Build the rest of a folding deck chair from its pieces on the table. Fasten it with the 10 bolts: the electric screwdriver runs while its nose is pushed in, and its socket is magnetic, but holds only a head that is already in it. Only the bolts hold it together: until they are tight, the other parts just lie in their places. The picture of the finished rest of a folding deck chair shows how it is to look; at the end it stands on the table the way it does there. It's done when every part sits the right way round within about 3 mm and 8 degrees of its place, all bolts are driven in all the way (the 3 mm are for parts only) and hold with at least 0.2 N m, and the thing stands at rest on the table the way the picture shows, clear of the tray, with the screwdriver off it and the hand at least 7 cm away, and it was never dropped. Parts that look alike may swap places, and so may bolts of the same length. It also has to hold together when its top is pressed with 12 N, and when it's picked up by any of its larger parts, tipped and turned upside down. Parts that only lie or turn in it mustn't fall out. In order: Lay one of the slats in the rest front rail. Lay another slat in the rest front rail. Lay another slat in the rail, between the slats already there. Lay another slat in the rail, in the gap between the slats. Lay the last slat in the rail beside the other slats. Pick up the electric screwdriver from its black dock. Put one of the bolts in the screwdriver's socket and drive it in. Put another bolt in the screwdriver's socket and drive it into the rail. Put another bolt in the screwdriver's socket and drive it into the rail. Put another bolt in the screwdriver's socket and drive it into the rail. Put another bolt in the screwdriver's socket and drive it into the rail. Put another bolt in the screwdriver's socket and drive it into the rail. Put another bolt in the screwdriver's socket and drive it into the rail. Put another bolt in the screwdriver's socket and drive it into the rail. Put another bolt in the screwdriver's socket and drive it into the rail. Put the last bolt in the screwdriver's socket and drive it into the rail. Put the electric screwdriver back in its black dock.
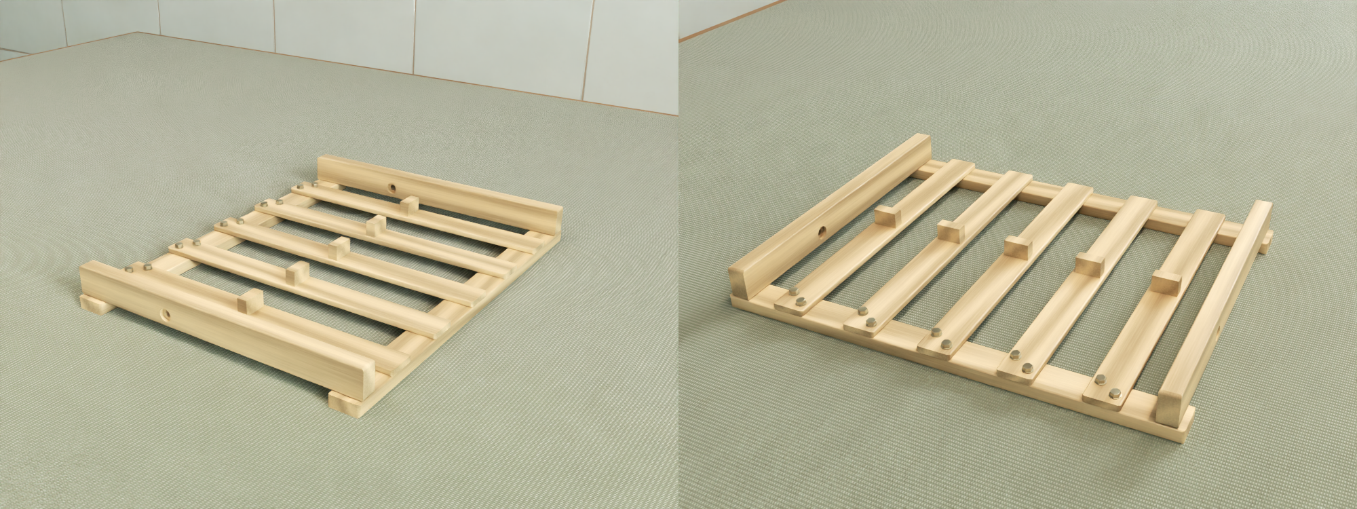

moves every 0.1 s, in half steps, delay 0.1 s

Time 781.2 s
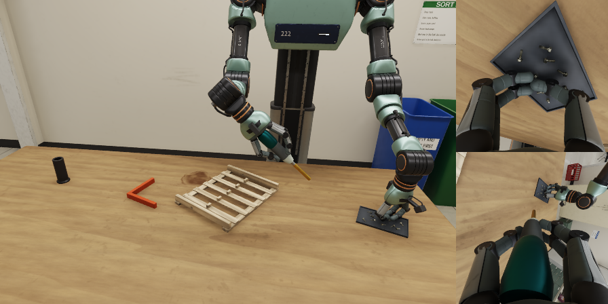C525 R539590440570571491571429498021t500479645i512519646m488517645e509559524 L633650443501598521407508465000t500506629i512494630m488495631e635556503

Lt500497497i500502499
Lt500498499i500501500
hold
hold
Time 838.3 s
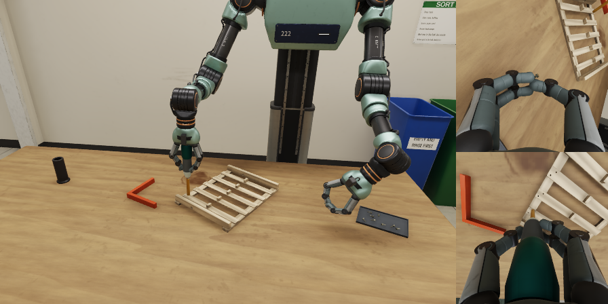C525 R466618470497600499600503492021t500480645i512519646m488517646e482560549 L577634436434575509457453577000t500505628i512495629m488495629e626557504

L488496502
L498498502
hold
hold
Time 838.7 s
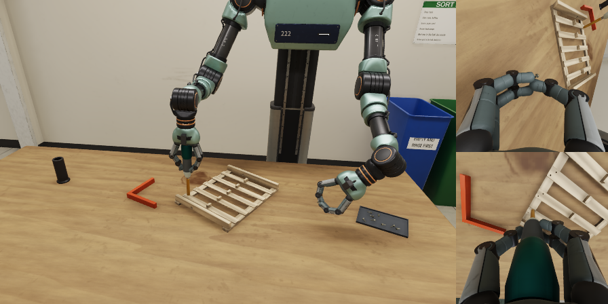C525 R466618470497600499600503492021t500480645i512519646m488517646e481560549 L573633437431571511455445571000t500505628i512495629m488495629e625555502

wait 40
R499504506
R497496505501500496500
R485496507500500486500i500482493
R473500508498500476500
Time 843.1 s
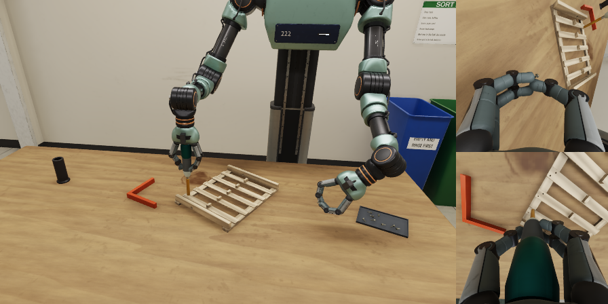C525 R465617470499600499600501492021t500480645i512519646m488517646e481560550 L573633436431571511456446571000t500505628i512495629m488495629e625555502

R463504510499500468500
R459506509498500464500
R459508509498500462500
R459512509498500462500
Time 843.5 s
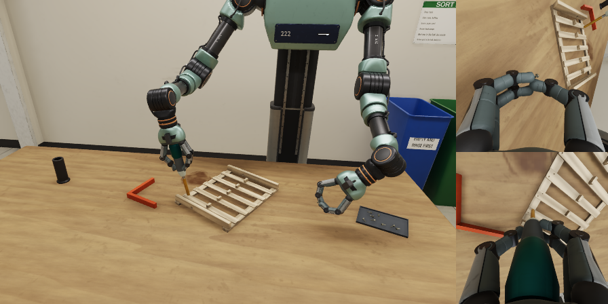C525 R458618471522598497597478493021t500480645i512519646m488517646e470554549 L572633437431571511455446571000t500505628i512495629m488495629e625555502

R463512508499500466500
R467512507497500468500
R477510508498500476500
R485504507499500484500
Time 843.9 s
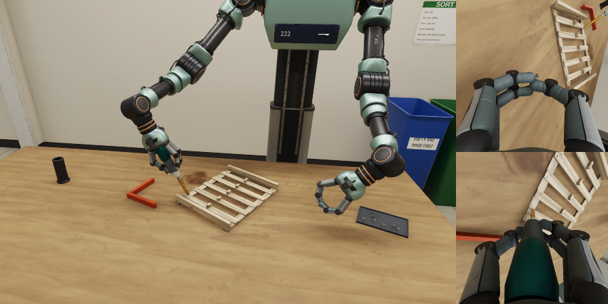C525 R451620472545589495589455493021t500480645i512519646m488517646e465548543 L572633436431571511455446571000t500505628i512495629m488495629e625555502

R493494505501500492500
R499486504501500496500
R500480502
R504478501
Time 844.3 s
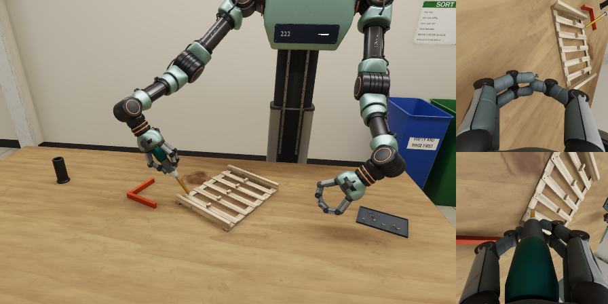C525 R450620472551586495586449493021t500480645i512519646m488517646e463546539 L572633436431571511455446571000t500505628i512495629m488495629e625555502

R516476497
R531474493500500498500
R550472484
R569470477499500496500
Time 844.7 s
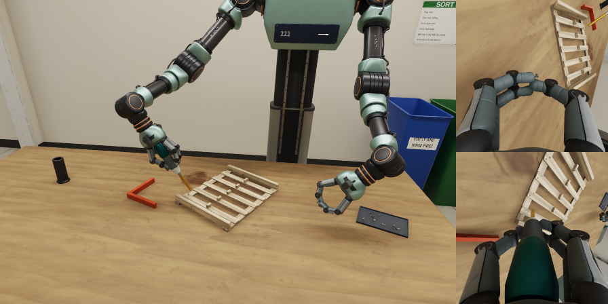C525 R452616471551586495586449493021t500480645i512519646m488517646e463546541 L572633437431571511455446571000t500505628i512495629m488495629e625555502

R583472472499500496500
R593472471499500494500
R594474469499500494500
R596476466499500494500
